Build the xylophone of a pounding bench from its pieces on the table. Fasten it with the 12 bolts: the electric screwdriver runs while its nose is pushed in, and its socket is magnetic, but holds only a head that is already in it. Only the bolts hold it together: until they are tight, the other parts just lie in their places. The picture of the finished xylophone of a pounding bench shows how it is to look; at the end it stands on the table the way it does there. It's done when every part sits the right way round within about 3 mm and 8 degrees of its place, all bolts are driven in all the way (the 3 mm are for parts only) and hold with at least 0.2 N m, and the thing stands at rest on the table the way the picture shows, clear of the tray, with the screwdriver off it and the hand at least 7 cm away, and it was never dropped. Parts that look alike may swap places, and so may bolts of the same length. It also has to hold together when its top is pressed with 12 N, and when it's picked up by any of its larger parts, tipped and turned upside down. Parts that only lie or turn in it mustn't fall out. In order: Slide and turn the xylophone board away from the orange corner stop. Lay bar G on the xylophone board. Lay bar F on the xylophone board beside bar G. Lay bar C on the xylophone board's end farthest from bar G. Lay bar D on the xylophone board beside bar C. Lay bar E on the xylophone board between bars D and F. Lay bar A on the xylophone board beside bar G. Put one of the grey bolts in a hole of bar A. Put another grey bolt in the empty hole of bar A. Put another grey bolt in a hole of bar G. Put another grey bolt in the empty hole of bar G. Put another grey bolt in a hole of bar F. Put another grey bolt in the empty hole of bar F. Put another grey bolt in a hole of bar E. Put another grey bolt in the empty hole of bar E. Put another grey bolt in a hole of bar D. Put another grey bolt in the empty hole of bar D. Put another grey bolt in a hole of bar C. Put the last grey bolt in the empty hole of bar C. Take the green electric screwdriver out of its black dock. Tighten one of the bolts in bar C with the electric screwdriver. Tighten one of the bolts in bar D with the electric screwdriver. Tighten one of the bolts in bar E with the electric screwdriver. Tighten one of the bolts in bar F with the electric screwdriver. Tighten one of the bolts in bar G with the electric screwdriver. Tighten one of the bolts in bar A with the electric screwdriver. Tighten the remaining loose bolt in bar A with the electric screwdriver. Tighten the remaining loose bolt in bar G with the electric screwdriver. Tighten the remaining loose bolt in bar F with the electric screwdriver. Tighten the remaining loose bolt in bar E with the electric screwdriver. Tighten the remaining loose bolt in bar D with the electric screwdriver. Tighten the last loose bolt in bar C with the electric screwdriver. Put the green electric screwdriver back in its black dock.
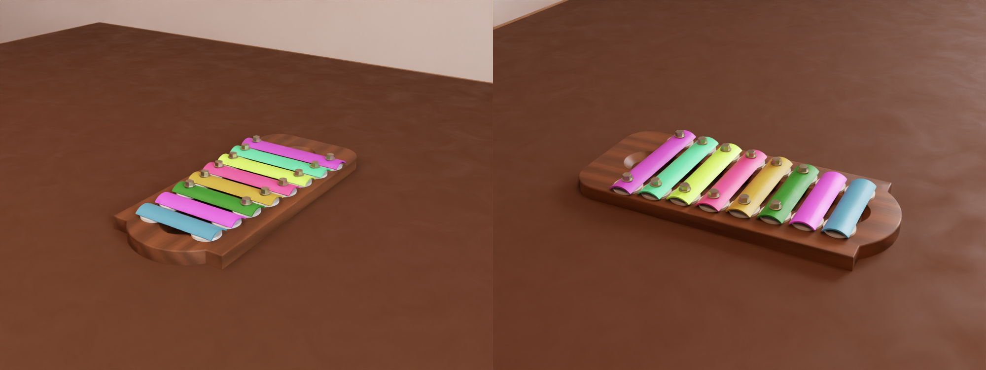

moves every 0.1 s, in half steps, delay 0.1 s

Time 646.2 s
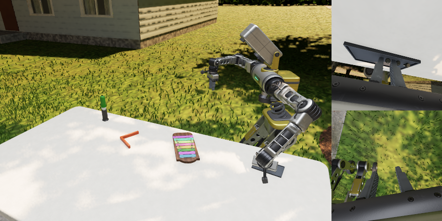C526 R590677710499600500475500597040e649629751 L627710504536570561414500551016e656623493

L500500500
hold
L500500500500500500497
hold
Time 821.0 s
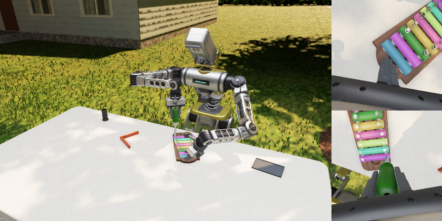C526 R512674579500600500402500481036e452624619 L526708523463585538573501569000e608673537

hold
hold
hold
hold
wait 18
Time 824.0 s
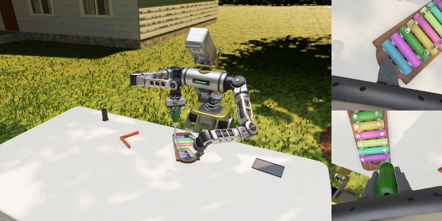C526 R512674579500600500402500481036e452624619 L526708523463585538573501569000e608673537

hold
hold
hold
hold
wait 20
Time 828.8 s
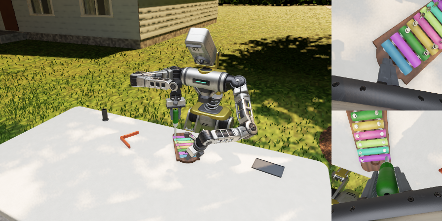C526 R512676579499600500402499481036e452625619 L526708523463585538573501569000e608673537

R499512498
R499514498
R500514500
R500514500
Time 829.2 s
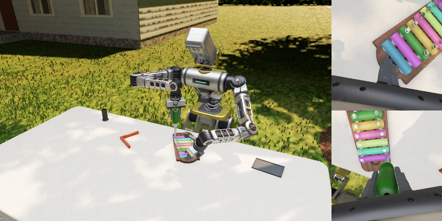C526 R512676579500600500402500481036e452626619 L526708523463585538573501569000e608673537

hold
hold
R500514500
R500514500
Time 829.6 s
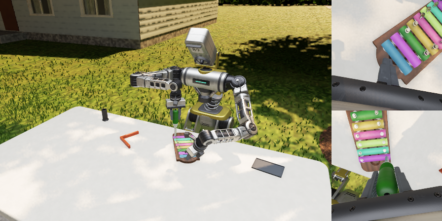C526 R512676579500600500402500481036e452626619 L526708523463585538573501569000e608673537

hold
hold
hold
hold
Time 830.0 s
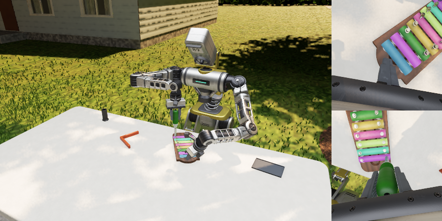C526 R512676579500600500402500481036e452626619 L526708523463585538573501569000e608673537

hold
hold
hold
hold
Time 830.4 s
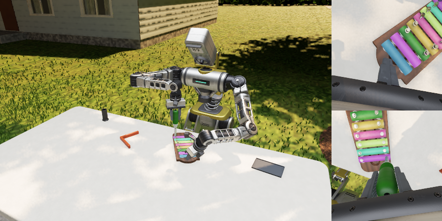C526 R512677579500600500402500480036e452626619 L526708523463585538573501569000e608673537

hold
hold
hold
hold
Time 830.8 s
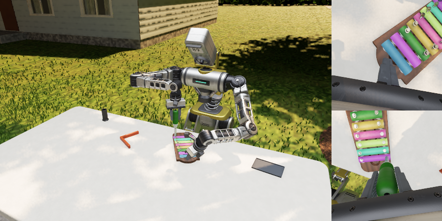C526 R512677579500600500402500481036e452626619 L526708523463585538573501569000e608673537

hold
hold
hold
hold
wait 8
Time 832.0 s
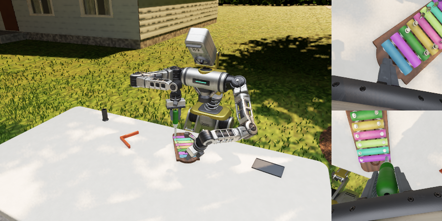C526 R512677579500600500402500481036e452626619 L526708523463585538573501569000e608673537

hold
hold
hold
hold
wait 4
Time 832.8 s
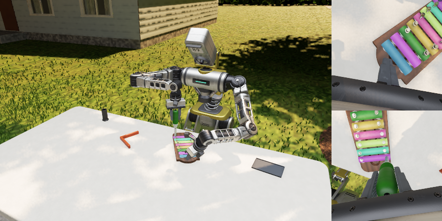C526 R512677579500600500402500481036e452626619 L526708523463585538573501569000e608673537

hold
hold
hold
hold
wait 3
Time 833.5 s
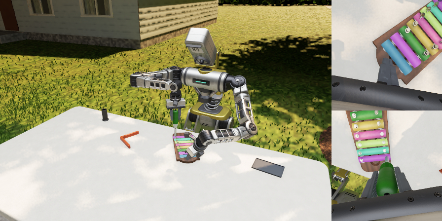C526 R512677579500600500402500481036e452626619 L526708523463585538573501569000e608673537

hold
R500504500
R500496500
R500484500
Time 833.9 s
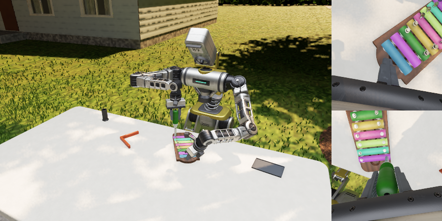C526 R512676579500600500402500481036e452625619 L526708523463585538573501569000e608673537

R502476499
R502464499
R502462499
R502470499
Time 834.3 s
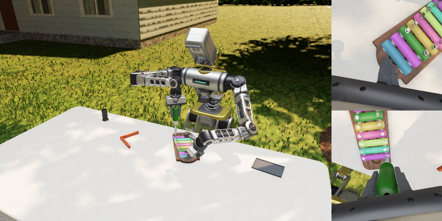C526 R512669579500600500402500481036e453622619 L526708523463585538573501569000e608673537

R499480498
R497488499
hold
hold
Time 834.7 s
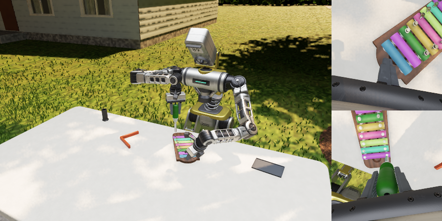C526 R512666579500600500402500481036e453621619 L526708523463585538573501569000e608673537

hold
hold
hold
hold
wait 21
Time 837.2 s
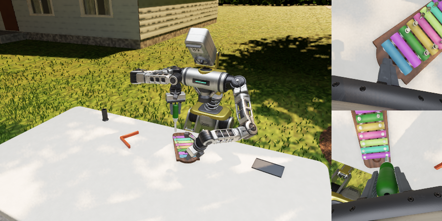C526 R512667579500600500402500481036e453621619 L526708523463585538573501569000e608673537

hold
hold
hold
hold
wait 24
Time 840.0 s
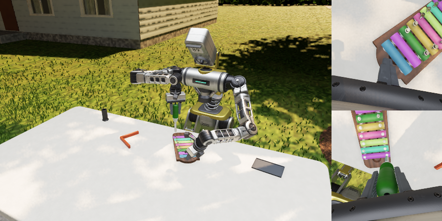C526 R512667579500600500402500481036e453621619 L526708523463585538573501569000e608673537

R500500496500502500500
R502502492500510500500
R502504484500522500500
R504510473500536500500e510494486
R505512468500542500500
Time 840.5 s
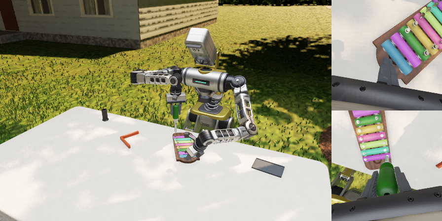C526 R512668577500600500400500493036e454621617 L526708523463585538573501569000e608673537

R505508475500532500500
R502504484500518500500
hold
hold
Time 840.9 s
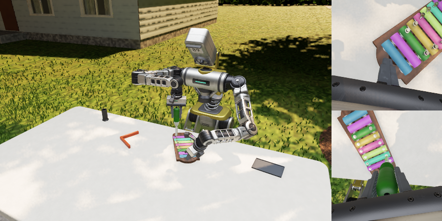C526 R513670572500600500401500514036e456620615 L526708523463585538573501569000e608673537

hold
hold
hold
hold
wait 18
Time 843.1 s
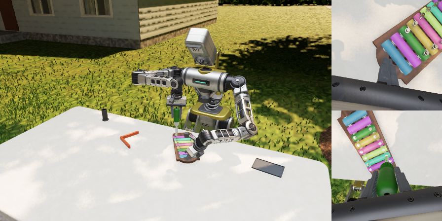C526 R513670572500600500401500514036e456620615 L526708523463585538573501569000e608673537

hold
hold
hold
hold
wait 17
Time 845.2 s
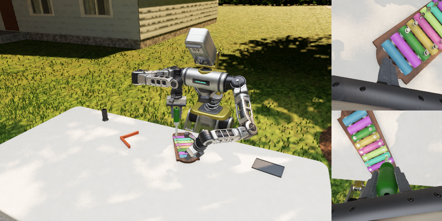C526 R513670572500600500401500514036e456620615 L526708523463585538573501569000e608673537

hold
hold
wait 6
R502502499
R502508499
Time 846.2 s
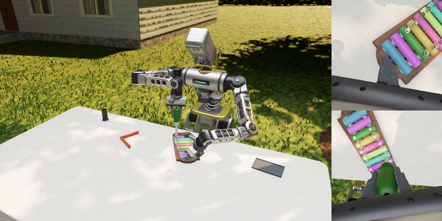C526 R513670572500600500401500514036e456621615 L526708523463585538573501569000e608673537

R502512499
R502512499
R500508500
R499506498
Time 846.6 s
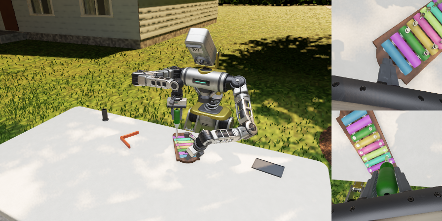C526 R514672572500600500401500514036e456622614 L526708523463585538573501569000e608673537

R498504497500502500500
R499502498
R500502500
hold
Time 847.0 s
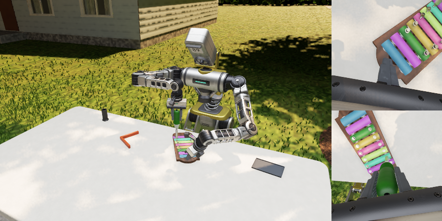C526 R513673572500600500401500514036e456622614 L526708523463585538573501569000e608673537

R500504500
R500506500
hold
R497506499
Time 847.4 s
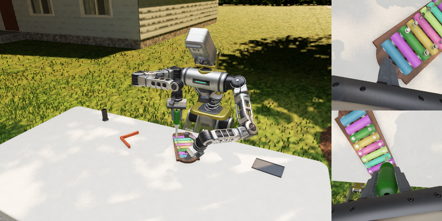C526 R513673572500600500401500514036e456622614 L526708523463585538573501569000e608673537

R494504499
hold
hold
hold
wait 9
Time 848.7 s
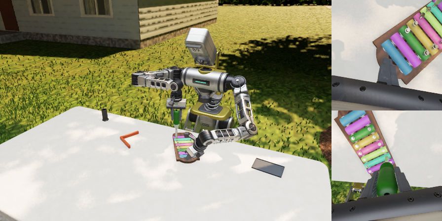C526 R513673572500600500401500514036e455623615 L526708523463585538573501569000e608673537

hold
hold
hold
hold
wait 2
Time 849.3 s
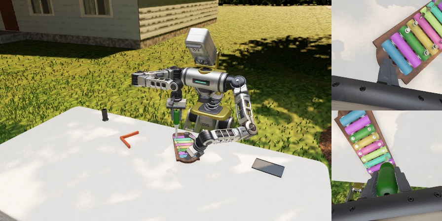C526 R513673572500600500401500514036e455623615 L526708523463585538573501569000e608673537

hold
hold
hold
hold
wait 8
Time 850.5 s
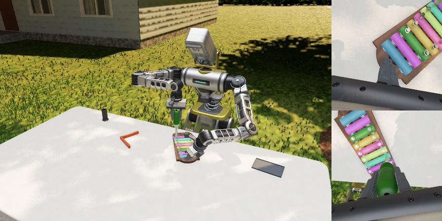C526 R513673572500600500401500514036e455623615 L526708523463585538573501569000e608673537

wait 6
R500498500498502501500
R502486499498506501500
R503480501500506500500
R503478501500506500500
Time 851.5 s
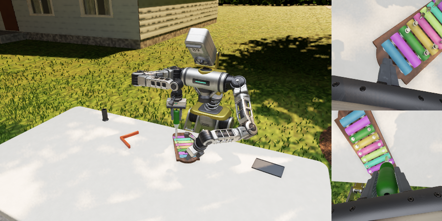C526 R513672572500600500401500517036e456621615 L526708523463585538573501569000e608673537

R500484500
hold
R500498500
hold
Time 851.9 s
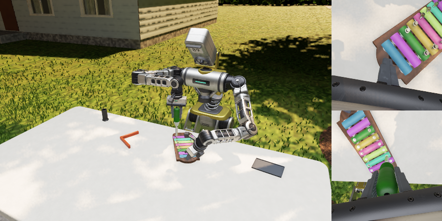C526 R513669572500600500402500519036e456620615 L526708523463585538573501569000e608673537

hold
hold
hold
hold
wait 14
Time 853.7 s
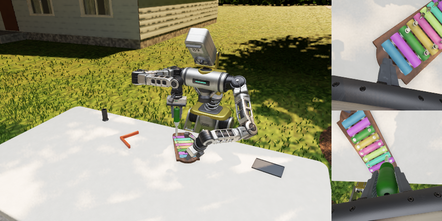C526 R513669572500600500402500519036e456620615 L526708523463585538573501569000e608673537

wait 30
R500504500
R500510500
R500512500
R500510500
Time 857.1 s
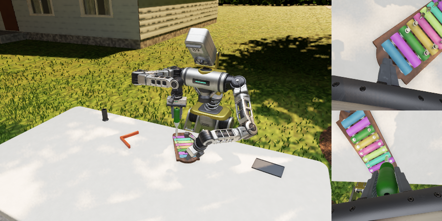C526 R514671572500600500402500519036e456621615 L526708523463585538573501569000e608673537

R500506500
R500504500
R500502500
R500502500
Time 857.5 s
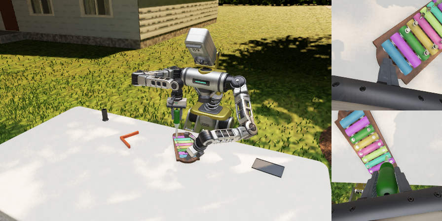C526 R514673572500600500402500519036e456622615 L526708523463585538573501569000e608673537

R500502500
R499502498
R499502498
R499502498
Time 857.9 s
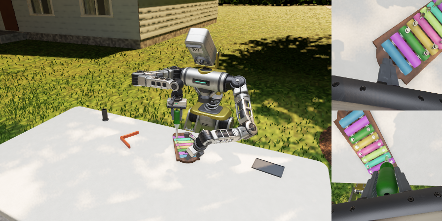C526 R513673572500600500402500519036e455623615 L526708523463585538573501569000e608673537

hold
R496500498
hold
hold
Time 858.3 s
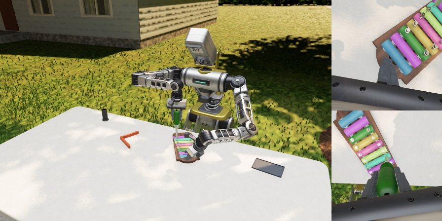C526 R513674572500600500402500519036e455623615 L526708523463585538573501569000e608673537

hold
hold
hold
hold
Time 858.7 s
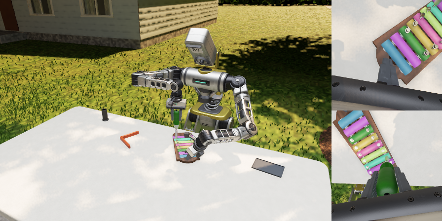C526 R513674572500600500402500519036e455623615 L526708523463585538573501569000e608673537

hold
hold
hold
hold
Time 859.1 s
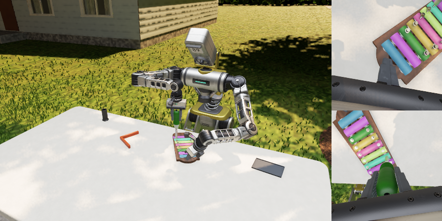C526 R513674572500600500402500519036e455623615 L526708523463585538573501569000e608673537

hold
hold
hold
hold
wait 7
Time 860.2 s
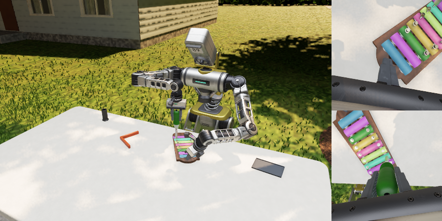C526 R513674572500600500402500519036e455623615 L526708523463585538573501569000e608673537

hold
hold
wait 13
R500500500
hold
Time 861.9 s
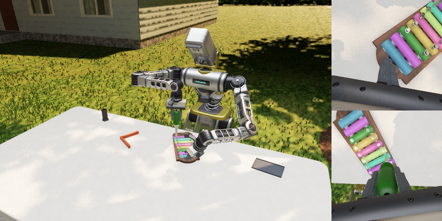C526 R513674572500600500402500519036e455623615 L526708523463585538573501569000e608673537

R499502498
R501500497
hold
hold
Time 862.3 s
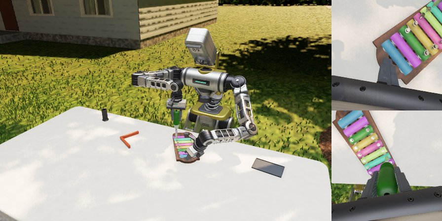C526 R513674572499600500402499519036e455623614 L526708523463585538573501569000e608673537

hold
hold
hold
hold
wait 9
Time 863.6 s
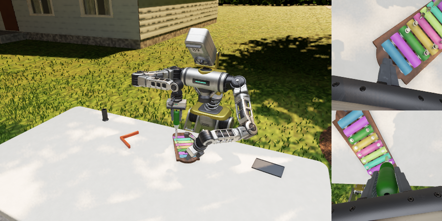C526 R513674572499600500402499519036e455623614 L526708523463585538573501569000e608673537

hold
hold
hold
hold
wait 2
